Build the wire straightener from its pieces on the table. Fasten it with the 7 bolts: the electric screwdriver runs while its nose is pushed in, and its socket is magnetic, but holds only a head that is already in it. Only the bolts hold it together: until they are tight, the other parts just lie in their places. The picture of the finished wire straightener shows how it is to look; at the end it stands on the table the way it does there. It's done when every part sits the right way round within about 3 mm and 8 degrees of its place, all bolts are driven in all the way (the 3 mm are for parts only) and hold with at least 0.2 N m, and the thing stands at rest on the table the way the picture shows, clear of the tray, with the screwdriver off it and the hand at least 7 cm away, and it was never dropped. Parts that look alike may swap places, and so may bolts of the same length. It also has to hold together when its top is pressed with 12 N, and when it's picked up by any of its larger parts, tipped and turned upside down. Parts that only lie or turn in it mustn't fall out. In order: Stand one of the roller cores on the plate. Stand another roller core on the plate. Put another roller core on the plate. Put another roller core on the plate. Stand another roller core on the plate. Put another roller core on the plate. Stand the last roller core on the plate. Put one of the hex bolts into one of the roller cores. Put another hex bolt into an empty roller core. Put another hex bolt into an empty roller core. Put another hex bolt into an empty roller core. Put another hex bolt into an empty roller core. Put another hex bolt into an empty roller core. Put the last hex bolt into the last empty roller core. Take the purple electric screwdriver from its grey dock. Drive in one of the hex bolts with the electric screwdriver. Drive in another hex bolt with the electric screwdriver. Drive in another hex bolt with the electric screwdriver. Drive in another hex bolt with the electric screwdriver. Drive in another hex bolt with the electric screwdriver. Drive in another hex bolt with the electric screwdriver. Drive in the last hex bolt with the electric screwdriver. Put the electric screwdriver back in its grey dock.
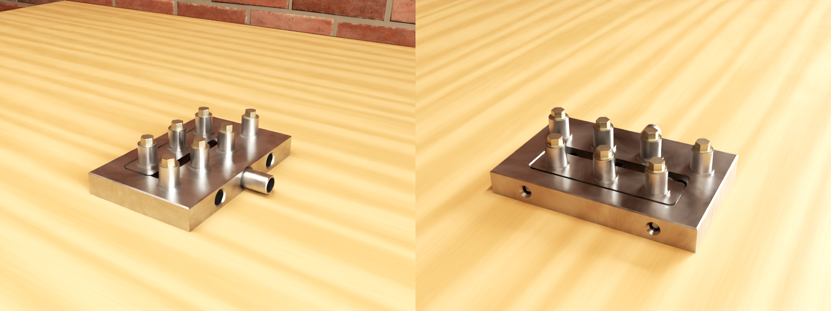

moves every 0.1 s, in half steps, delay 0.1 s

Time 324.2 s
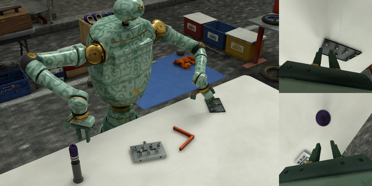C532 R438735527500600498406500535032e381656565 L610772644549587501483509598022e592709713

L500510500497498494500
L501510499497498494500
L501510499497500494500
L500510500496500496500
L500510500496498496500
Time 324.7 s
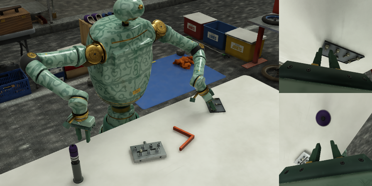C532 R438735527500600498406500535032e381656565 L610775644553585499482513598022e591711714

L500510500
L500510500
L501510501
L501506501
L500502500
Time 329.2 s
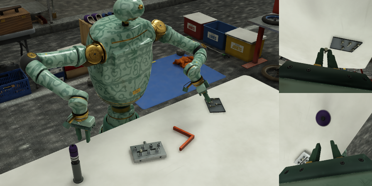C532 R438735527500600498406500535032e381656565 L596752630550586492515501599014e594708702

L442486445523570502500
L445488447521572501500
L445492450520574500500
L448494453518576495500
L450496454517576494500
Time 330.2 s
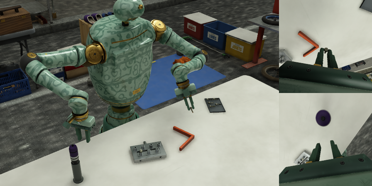C532 R438735527500600498406500535032e381656564 L567749602527589464593466486014e591709682

L455498454508578480500
L457500456507576479500
L460498458504576479500
L460498461501578476500
L460498461501578473500
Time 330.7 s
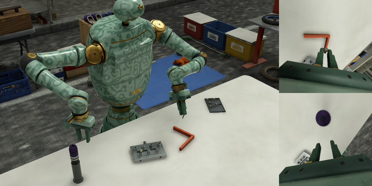C532 R438735527500600498406500535032e381656564 L557749591516587454556453432014e589708674

L458498460499576472500
L458502460495574470500
L457504461494574469500
L455504463494572466500
L455504460492572465500
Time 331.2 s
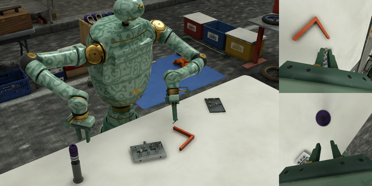C532 R438735527500600498406500535032e381656564 L545749579505583444483445418014e587706667

L455506457488572463500
L457506456487570462500
L455502457485568461500
L454502458484566459500
L451502459481564459500
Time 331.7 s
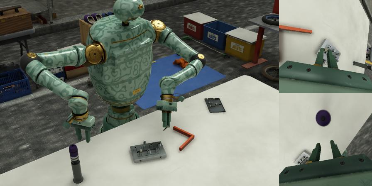C532 R438735527500600498406500535032e381656565 L532750566494575434420457458014e583703657

L451506459481564459500
L454508456479562458500
L452514451478558457500
L447522449477552458500
L451530453481540468500
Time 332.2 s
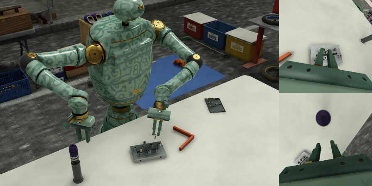C532 R438735527500600498406500535032e381656565 L516755552482565427402496520014e574698645

L464542465490522482500
L480540481
L493526493
L499512501499500501500
L501504501
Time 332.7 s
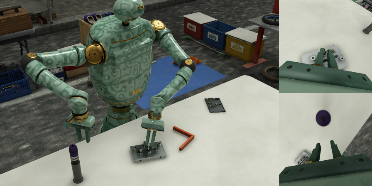C532 R438735527500600498406500535032e381656565 L512762548481564426404502527014e567702641

hold
hold
hold
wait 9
L500500503498500493500
L500502503498500484500
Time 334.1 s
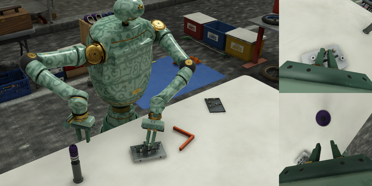C532 R438735527500600498406500535032e381656564 L512763548482564425404504527014e567703641

L500504500
L500504500
hold
L500502503499500499500
hold
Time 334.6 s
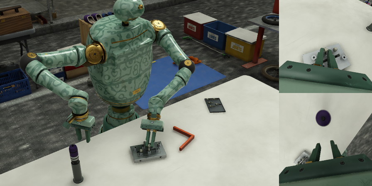C532 R438735527500600498406500535032e381656565 L512764548485564425404509527014e566703641

L500500500
L501500499
L500502500
hold
L500504500
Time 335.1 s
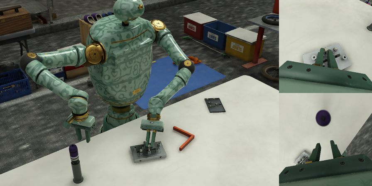C532 R438735527500600498406500535032e381656565 L512764548485564425404509527014e565704641

L500506500
L499506501
L499506501
L501506501
L501508501
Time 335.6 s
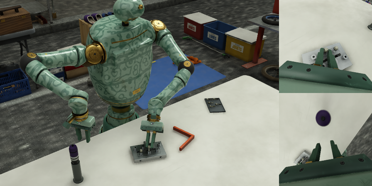C532 R438735527500600498406500535032e381656564 L512766548485564425404509527014e565705641

L501510501
L501510501
L501508501
L500506500
L500506500
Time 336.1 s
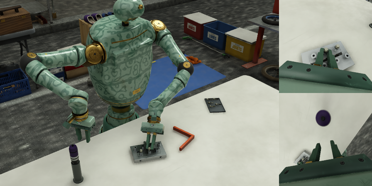C532 R438735527500600498406500535032e381656564 L512769548485564425404509527014e564706641

hold
hold
hold
L500504500
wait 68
L500502500
L500500500
hold
L500500500500500500514
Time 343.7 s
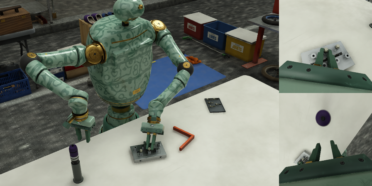C532 R438735527500600498406500535032e381656564 L512769548485564425404509527014e564706641

L500500500500500500508
hold
hold
hold
L500494500
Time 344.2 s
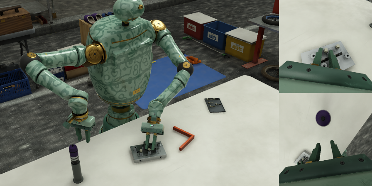C532 R438735527500600498406500535032e381656565 L512769548485564425404509527022e564706641

L500484500
L501474501
L504458507
L509438514
L523432528503494506500
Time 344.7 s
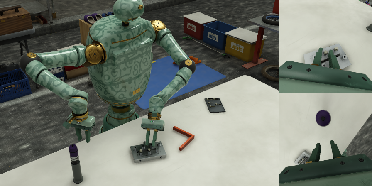C532 R438735526500600499406500535032e381656565 L513759550485564425404509527022e569700641

L545440546509484514500
L561456558513472524500
L566472564518462534500
L565482565519454541500
L559488562519448541500
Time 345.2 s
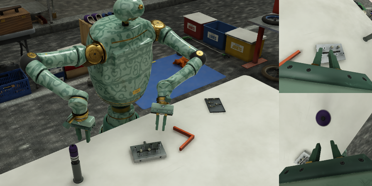C532 R438735527500600499406500535032e381656565 L529748565489570429402482497022e585695655

L555494561519444541500
L555496558519442543500
L556498557518440542500
L556498557516438541500
L555500555516436541500
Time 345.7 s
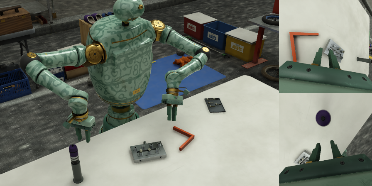C532 R438735527500600499406500535032e381656565 L545746581497578438433452444022e593698671

L553502554516434538500
L552504553515434536500
L551506551513432535500
L549504553512430534500
L549504556509430531500
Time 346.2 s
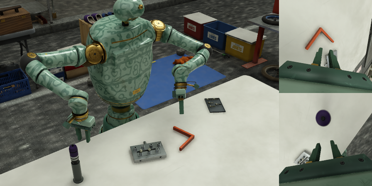C532 R438735527500600498406500535032e381656565 L560747596504586449498449414022e597698684

L549504556508428530500
L549506553508426530500
L549506550508426527500
L549506550506426525500
L546506550503424523500
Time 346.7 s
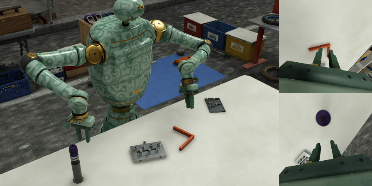C532 R438735527500600499406500535032e381656565 L573748611512591460567462436022e599697696

L546508550502424521500
L548508551500426520500
L549506550499424516500
L548506549499424513500
L546510547497424514500
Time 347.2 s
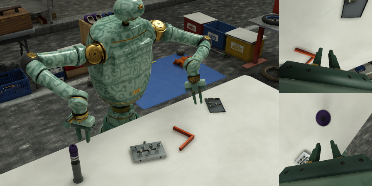C532 R438735527500600498406500535032e381656565 L586751625522593472597477499022e599695706

L548510549495422511500
L549508550495422509500
L548508549494424506500
L549510547493424504500
L550512548490424502500
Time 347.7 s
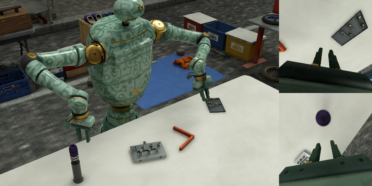C532 R438735527500600498406500535032e381656565 L599753638530594485573487567022e599693715

L551512551489424500500
L549514553489424497500
L549518556487426496500
L549526556489430495500
L549534553489438495500
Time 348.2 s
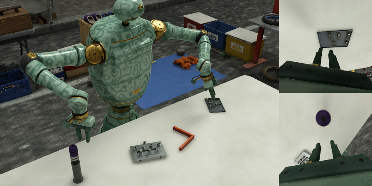C532 R438735527500600498406500535032e381656564 L613759653538593499510496599022e597692722

L540540542491456495500
L525544529496476496500
L510540515e499506501
L504528507
L501512501499500499500
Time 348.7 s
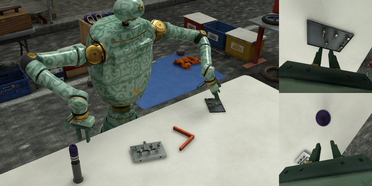C532 R438735527500600498406500535032e381656565 L619770659540592504488501599022e596694724

L499504501
hold
hold
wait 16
L500500500
L500504500501500493500
